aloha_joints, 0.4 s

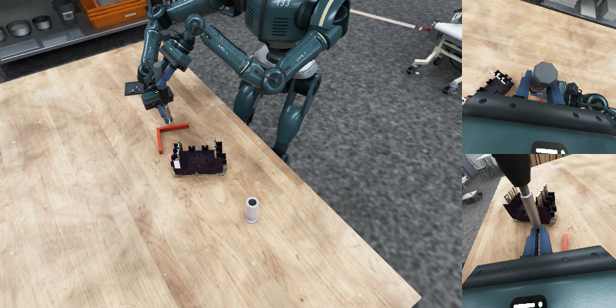R joints 60 50 -81 84 -37 31 -81, 556 -131 875, 35 84 -40, 92 -39 -1, 5. L joints 64 -11 -48 82 17 -93 37, 567 -124 1055, 67 -25 -70, -35 -94 0, 29. Torso joints 375. Base. Camera 1113 580 1654, -53 -40 -75, -60 80 0
[1.120, -0.197, -0.841, 1.438, 0.296, -1.622, 0.654, 0.26, 1.049, 0.881, -1.414, 1.473, -0.654, 0.545, -1.416, 0.04, 0.375, 0.000, 0.000, 0.000]

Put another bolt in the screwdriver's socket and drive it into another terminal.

[1.117, -0.197, -0.841, 1.437, 0.298, -1.620, 0.655, 0.00, 1.042, 0.878, -1.401, 1.466, -0.646, 0.558, -1.435, 0.20, 0.375, 0.000, 0.000, 0.000]
